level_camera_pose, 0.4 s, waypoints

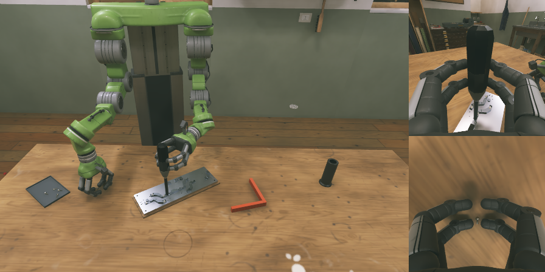R -392 716 705, 9 99 -6, -53 0 -85, 11, tips 18 -14 131, 18 14 131, -18 14 131, -18 -14 131. L -127 544 670, -52 11 -85, -85 0 53, 27, tips 18 23 147, 18 -20 145, -18 -20 144, -18 23 147. Base. Camera 717, 1 55 84, 100 -1 0
R402679426509599494447500415011t500500500i500500500m500500500r500500500 L468636418448511415415500553027t500500500i500500500m500500500r500500500 B500500500

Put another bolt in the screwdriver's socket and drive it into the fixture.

Rt500501500i500499501 L468637418447511416415500553012t499469485i500540478m500539479r500455474
